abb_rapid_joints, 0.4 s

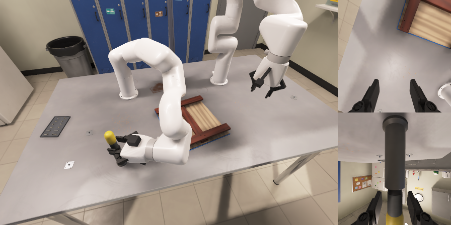R joints 46 69 -52 69 -12 103 -60, 566 -365 142, -48 -84 -26, 87 -50 0, 50. L joints 13 -11 -8 130 -1 61 -55, 468 300 220, 0 0 -100, -87 -49 0, 60. Camera 940 -231 658, -69 14 -71, 22 98 -2
T_ROB_R: MoveAbsJ [46.5,69.2,-52.4,69.2,-12.4,103.4,-60.4], vmax, fine, tool0;
T_ROB_R: g_MoveTo 50.2;
T_ROB_L: MoveAbsJ [12.5,-10.7,-8.1,129.6,-1.1,61.4,-55.0], vmax, fine, tool0;
T_ROB_L: g_MoveTo 60.0;

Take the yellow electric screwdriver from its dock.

T_ROB_R: MoveAbsJ [46.7,68.7,-52.5,71.0,-12.7,102.2,-60.1], vmax, fine, tool0;
T_ROB_R: g_MoveTo 4.8;
